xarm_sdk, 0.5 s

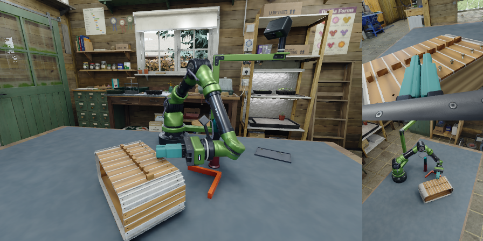R 432 58 150, 26 -97 -1, -97 -26 3, 5. Camera 864 198 366, -95 -17 -26, -18 98 0
arm.set_servo_cartesian([432.3, 57.8, 150.5, 118.3, -88.2, -13.5])
arm.set_gripper_position(48)

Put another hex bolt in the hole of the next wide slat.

arm.set_servo_cartesian([434.1, 55.9, 148.4, 121.6, -88.0, -16.9])
arm.set_gripper_position(1)
